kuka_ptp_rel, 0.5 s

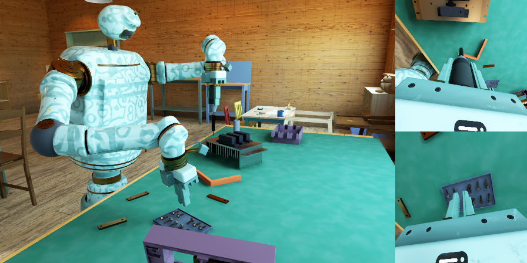R joints 61 49 -56 90 107 -99 -1, 531 -274 68, 4 25 -97, 91 -42 -7, 9. L joints 102 33 -73 106 147 -135 -3, 462 131 292, 0 -1 -100, 80 -60 1, 37. Torso joints 279. Base. Camera 880 -937 445, -40 88 -23, 91 41 -1

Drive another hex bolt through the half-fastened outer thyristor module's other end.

R: PTP_REL {A1 3.55, A2 -2.28, A3 -5.38, A4 -4.70, A5 -4.45, A6 -7.78, A7 6.67}
R: GRIP(9.5)
L: PTP_REL {A1 -3.88, A2 17.40, A3 2.75, A4 8.70, A5 0.26, A6 -0.50, A7 -8.78}
L: GRIP(27.3)
